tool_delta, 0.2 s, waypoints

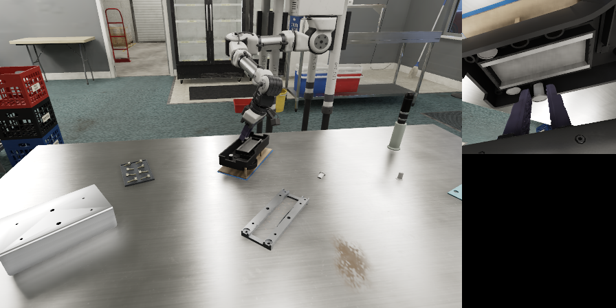R 49 441 975, -36 91 20, -50 -1 -86, 22. Base. Camera 520, 0 47 88, 100 1 0

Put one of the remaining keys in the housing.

R500499499500500500498 B500500500
